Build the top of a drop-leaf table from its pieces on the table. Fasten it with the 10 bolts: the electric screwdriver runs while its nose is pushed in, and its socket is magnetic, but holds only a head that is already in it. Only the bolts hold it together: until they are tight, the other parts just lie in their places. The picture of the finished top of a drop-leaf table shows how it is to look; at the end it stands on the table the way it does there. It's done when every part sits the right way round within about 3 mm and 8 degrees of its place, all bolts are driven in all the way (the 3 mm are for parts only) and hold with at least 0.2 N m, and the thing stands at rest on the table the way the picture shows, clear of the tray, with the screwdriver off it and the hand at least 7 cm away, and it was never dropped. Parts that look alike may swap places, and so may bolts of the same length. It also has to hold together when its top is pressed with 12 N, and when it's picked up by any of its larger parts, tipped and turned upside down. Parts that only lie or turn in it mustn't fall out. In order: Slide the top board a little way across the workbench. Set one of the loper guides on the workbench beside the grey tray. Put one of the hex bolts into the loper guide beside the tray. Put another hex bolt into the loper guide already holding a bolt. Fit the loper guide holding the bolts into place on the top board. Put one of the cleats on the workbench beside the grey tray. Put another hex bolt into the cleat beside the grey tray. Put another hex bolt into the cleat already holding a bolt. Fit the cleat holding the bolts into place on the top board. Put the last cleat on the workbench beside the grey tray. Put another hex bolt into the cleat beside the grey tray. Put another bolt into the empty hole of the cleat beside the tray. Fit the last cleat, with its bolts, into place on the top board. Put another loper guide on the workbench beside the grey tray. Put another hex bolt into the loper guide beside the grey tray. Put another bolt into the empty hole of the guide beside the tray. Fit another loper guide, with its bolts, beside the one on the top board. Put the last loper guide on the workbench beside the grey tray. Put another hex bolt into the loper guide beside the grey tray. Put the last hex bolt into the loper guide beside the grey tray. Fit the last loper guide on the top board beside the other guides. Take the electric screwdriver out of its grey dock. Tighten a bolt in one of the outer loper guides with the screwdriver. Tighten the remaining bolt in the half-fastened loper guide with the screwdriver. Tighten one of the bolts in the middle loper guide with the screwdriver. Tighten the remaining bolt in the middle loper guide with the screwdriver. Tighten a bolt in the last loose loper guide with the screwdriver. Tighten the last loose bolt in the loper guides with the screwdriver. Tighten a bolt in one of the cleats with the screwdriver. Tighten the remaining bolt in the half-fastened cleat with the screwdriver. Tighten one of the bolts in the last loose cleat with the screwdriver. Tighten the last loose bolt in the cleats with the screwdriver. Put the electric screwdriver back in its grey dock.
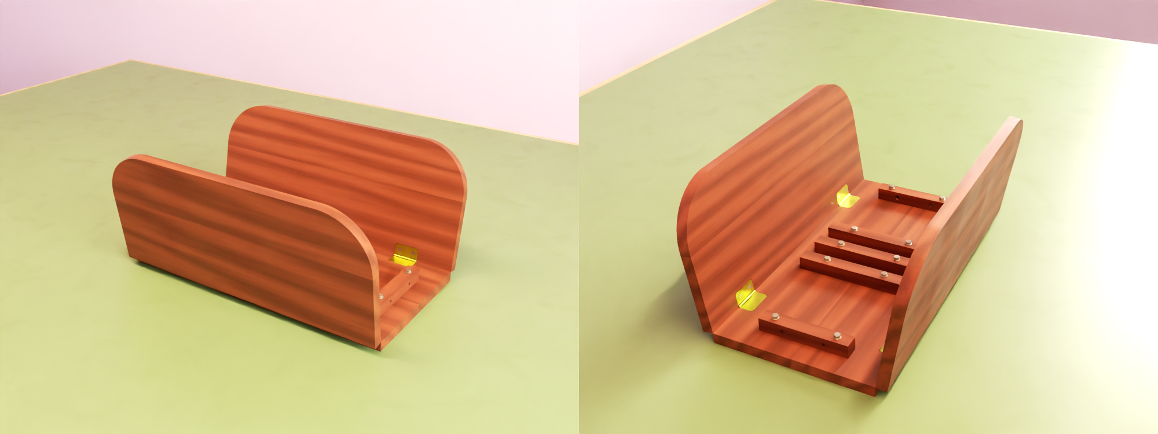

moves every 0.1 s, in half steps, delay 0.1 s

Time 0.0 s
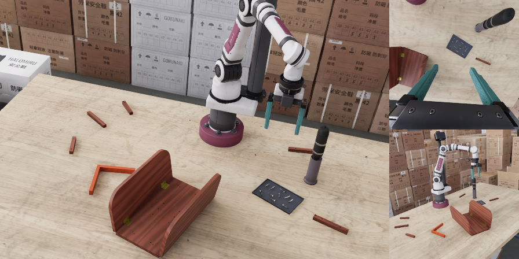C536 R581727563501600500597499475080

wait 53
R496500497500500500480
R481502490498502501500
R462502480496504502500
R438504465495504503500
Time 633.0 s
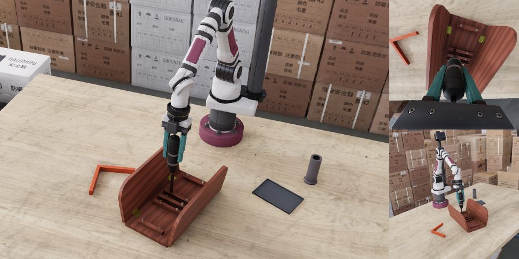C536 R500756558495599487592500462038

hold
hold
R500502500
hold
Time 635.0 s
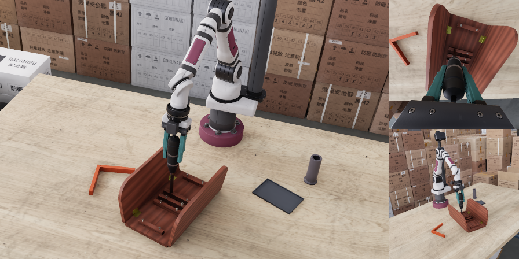C536 R500757558495599487592499462038

R502504499
R504504500
hold
R503504501
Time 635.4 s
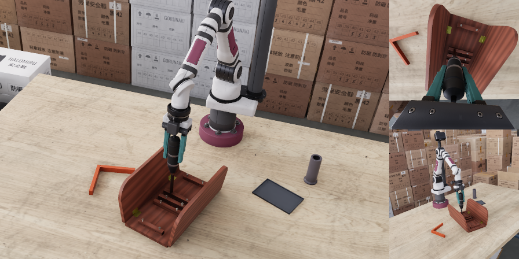C536 R500757558495599488592500462038

R501504502
R499504503
hold
R498504501
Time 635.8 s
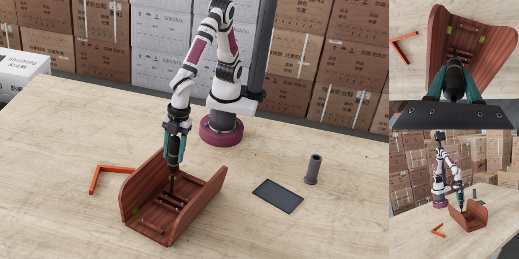C536 R500757558495599487592500462038

hold
R497504499
R500504500
hold
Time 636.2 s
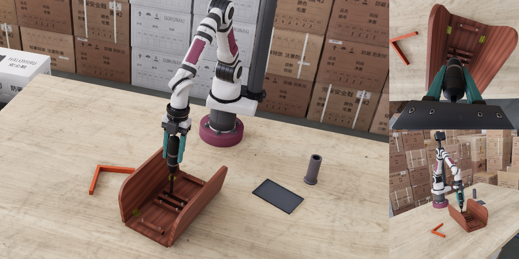C536 R500757558496599487592499462038

R503504501
hold
hold
hold
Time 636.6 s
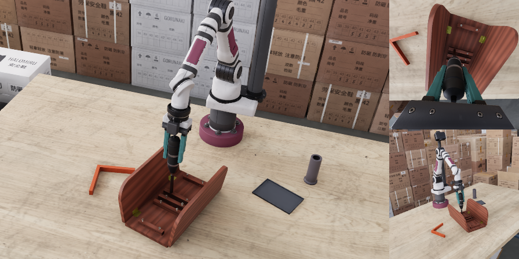C536 R500757558495599487592500462038

hold
hold
hold
hold
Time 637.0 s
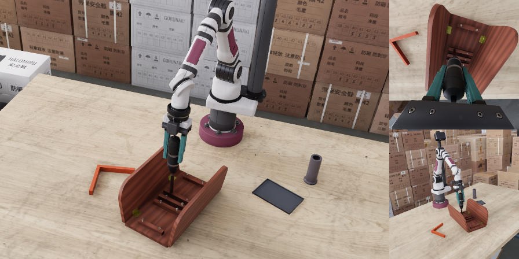C536 R500757558495599487592500462038

R500504500
R500506500
hold
R500506500
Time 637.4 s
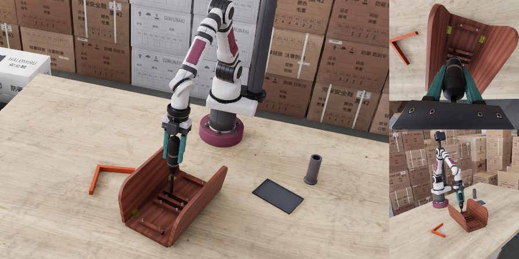C536 R500757558495599487592500462038

R500506500
hold
R500506500
hold
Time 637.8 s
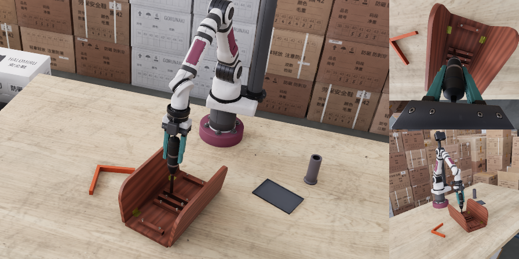C536 R500757558495599487593500463038

R500508500
hold
hold
hold
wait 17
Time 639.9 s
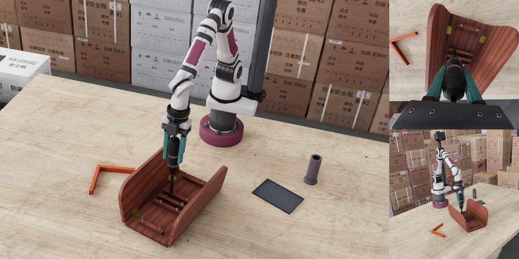C536 R500758558495599487592500462038

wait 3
R500488500
R500464500
R501462502
R500472500
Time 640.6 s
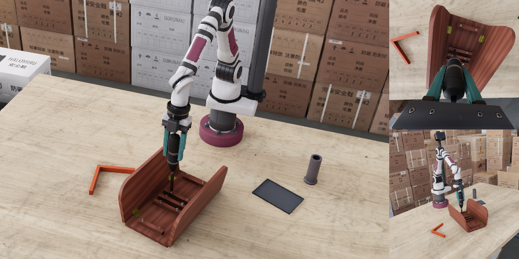C536 R500753558495599487592499462038

R508488494
R518496488
R531498481
R538500477
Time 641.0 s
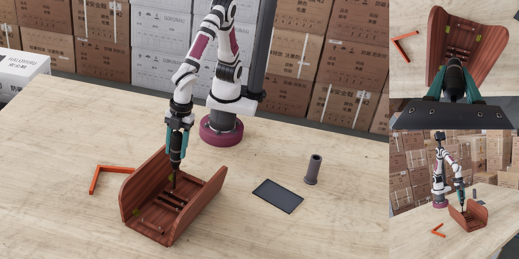C536 R503751556495599487592500462038

R541502476
R540504476
R533506480
R522508486
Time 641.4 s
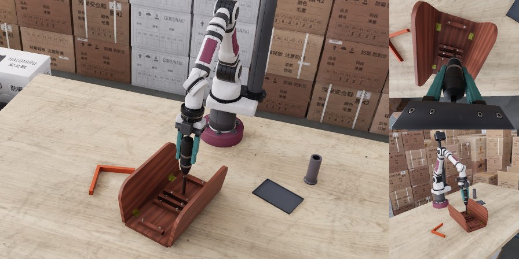C536 R511752552495599488592500462038

R511508492
R504504495
R502502499
R500500500
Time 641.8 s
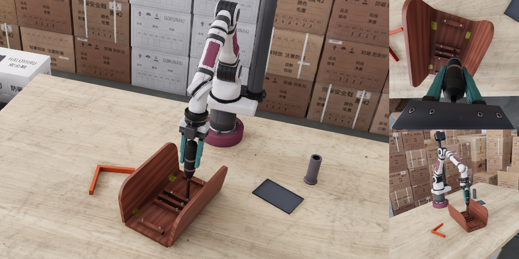C536 R513754550495599487592500462038

hold
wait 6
R500500500
R500502500
R501506502
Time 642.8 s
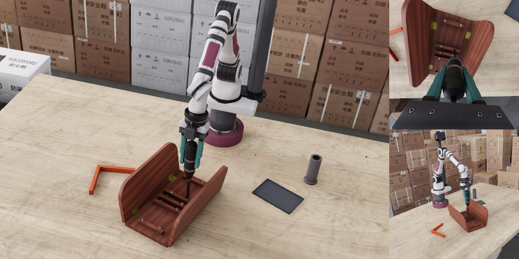C536 R513755550495599487592500462038

R501508502
R500510500
R500510500
R500508500
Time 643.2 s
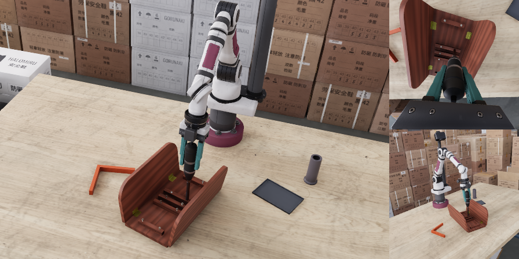C536 R513757550495599487592500462038

R500510500
hold
hold
hold
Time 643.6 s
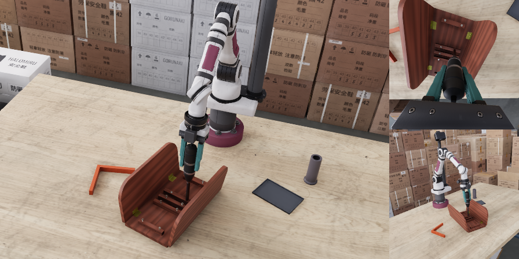C536 R513757550495599487593500462038

R501506502
R501508502
hold
R500508500
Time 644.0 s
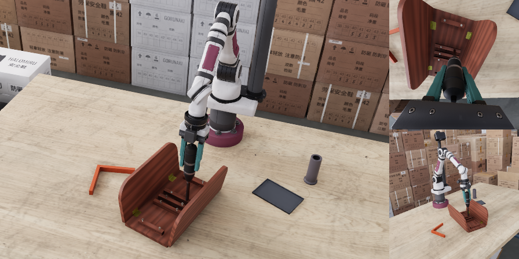C536 R513758550495599487592500462038

hold
hold
R501510502
hold
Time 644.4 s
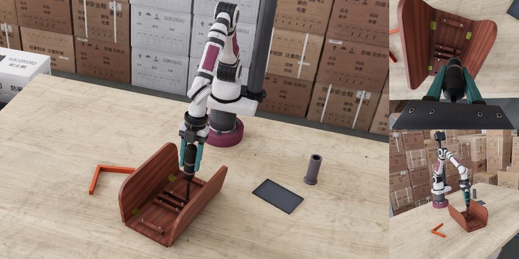C536 R513758550495599487592500462038

hold
hold
hold
hold
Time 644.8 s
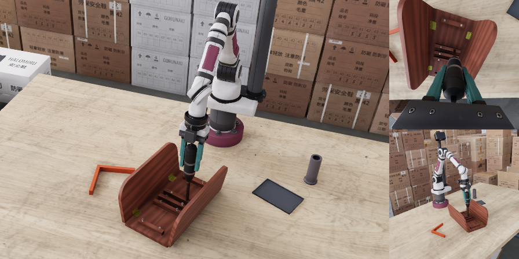C536 R513758550495599487592500462038

hold
R500508500
hold
hold
hold
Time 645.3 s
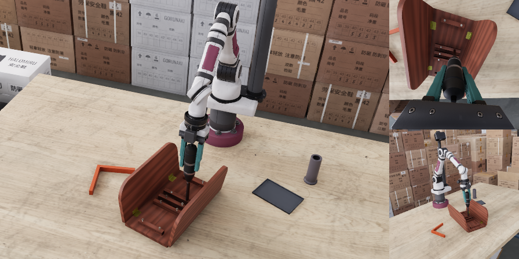C536 R513758550495599487592500462038

hold
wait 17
R501500502
R501476502
R501462502
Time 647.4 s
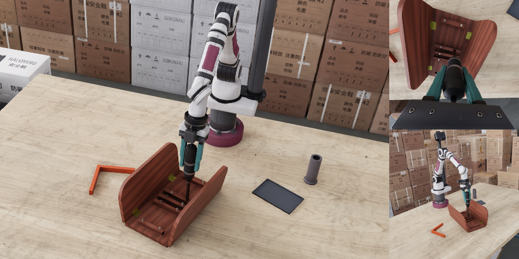C536 R513757550495599487592500462038

R500466500
R493482499
R480492501
R465496503
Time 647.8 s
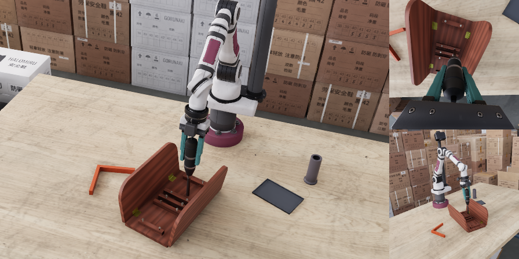C536 R513752550495599487592499462038

R454496504
R448498505
R449500507
R454502507
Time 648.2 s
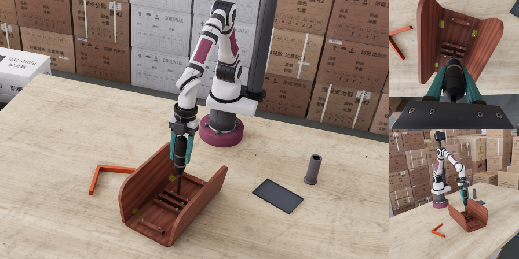C536 R504751551496599487592499462038

R466504505
R478504501
R489504501
R498504501
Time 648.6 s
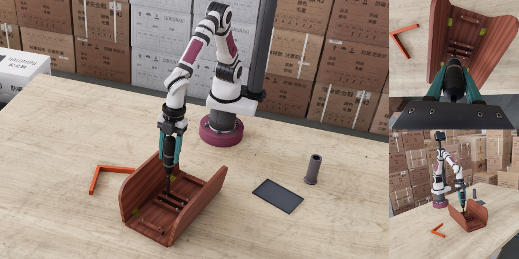C536 R496753552495599487592499462038

R500502500
R500500500
hold
hold
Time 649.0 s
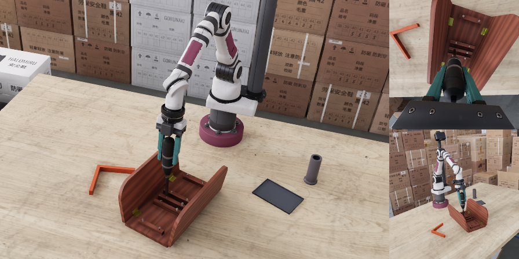C536 R496754552495599487592499462038

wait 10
R500500500
R500504500
R500506500
R500506500
R500506500
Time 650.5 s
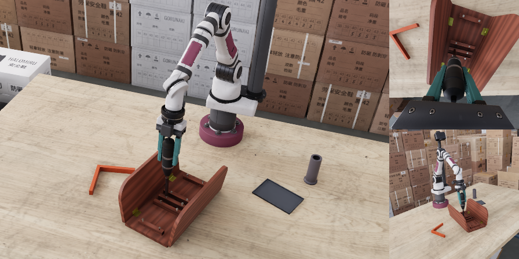C536 R496755552495599487592499462038

R500506500
R500508500
R500504500
hold
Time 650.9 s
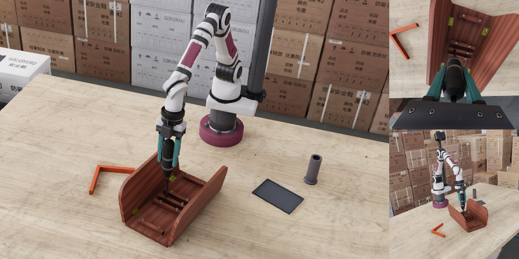C536 R496755552495599487592499462038

R500504500
hold
hold
R500506500
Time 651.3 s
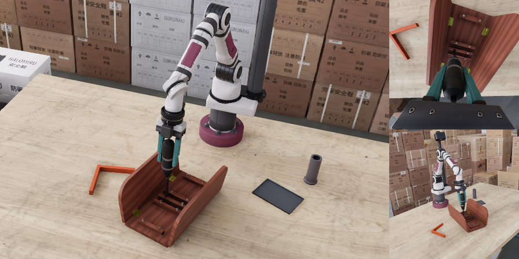C536 R496755552495599487592499462038

hold
hold
hold
hold
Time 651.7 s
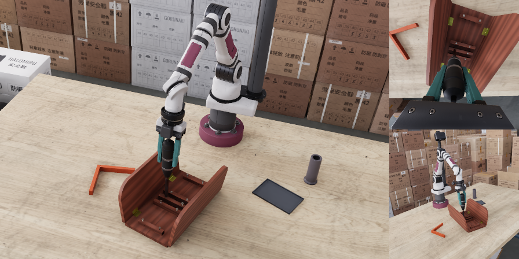C536 R496756552495599487592499462038

R501506502
hold
hold
R500506500
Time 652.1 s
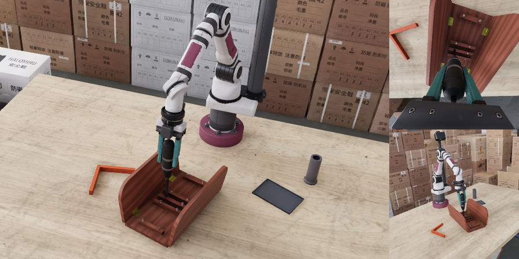C536 R496756552495599487592500462038

hold
hold
hold
hold
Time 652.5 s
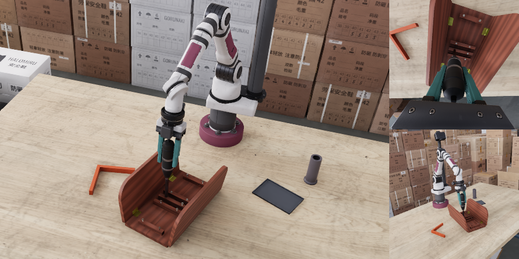C536 R496756552495599487592499462038

hold
hold
hold
hold
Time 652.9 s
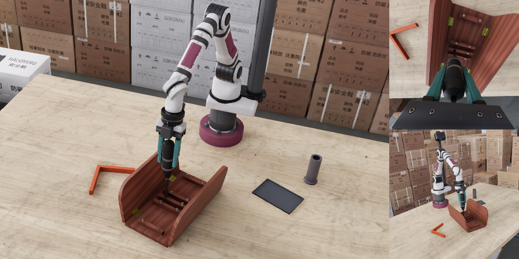C536 R496756552495599487592499462038

R500506500
hold
hold
hold
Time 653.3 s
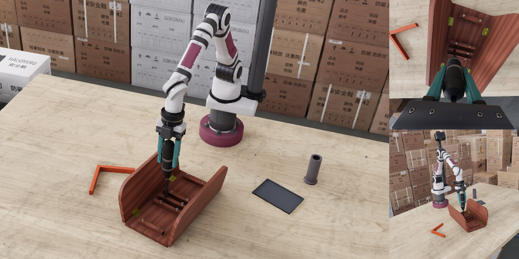C536 R496756552495599487592499462038

hold
hold
R500506500
hold
